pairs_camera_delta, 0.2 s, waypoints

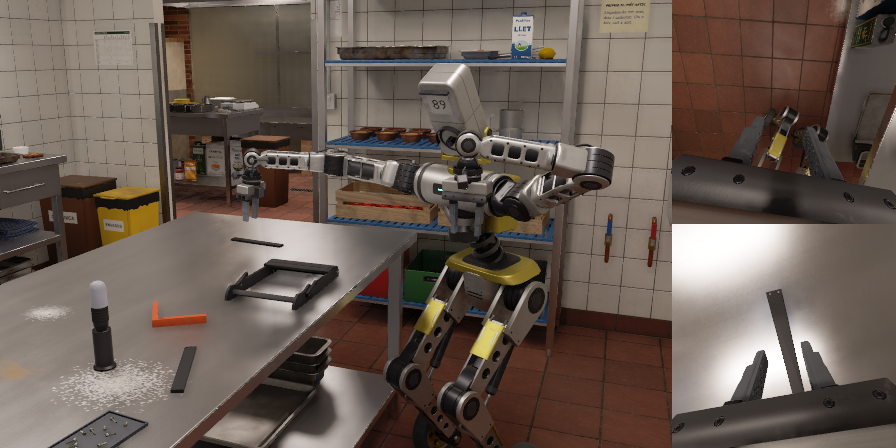R -303 -27 2425, -7 96 28, 47 -22 85, 42. L 315 13 1664, 1 97 24, -85 -12 51, 50. Base. Camera 653, -1 -97 -24

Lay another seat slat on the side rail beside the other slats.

R: position x=-4 y=+35 z=+8 rotation rx=-0.3 ry=-0.1 rz=+0.3 grip=-2 | L: position x=+0 y=+0 z=+0 | base forward=+0 left=+0 turn_left=+0.0
